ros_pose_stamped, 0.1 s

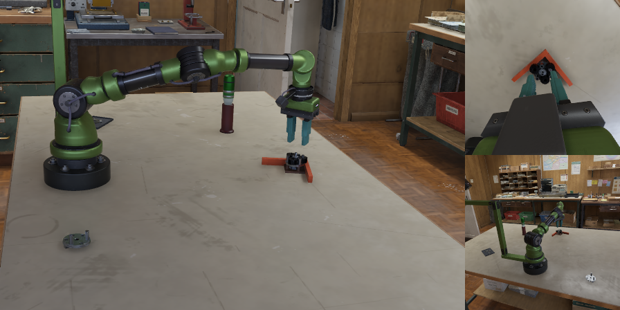R 603 -24 92, 6 6 -100, 70 -71 -1, 33. Camera -49 -1558 633, 27 90 -34, 96 -27 5
pose: {position: {x: 0.6031, y: -0.0245, z: 0.0920}, orientation: {x: -0.925, y: -0.378, z: -0.038, w: 0.019}}
gripper: {position: 0.0326}

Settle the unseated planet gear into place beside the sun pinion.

pose: {position: {x: 0.6024, y: -0.0232, z: 0.0910}, orientation: {x: -0.913, y: -0.406, z: -0.035, w: 0.017}}
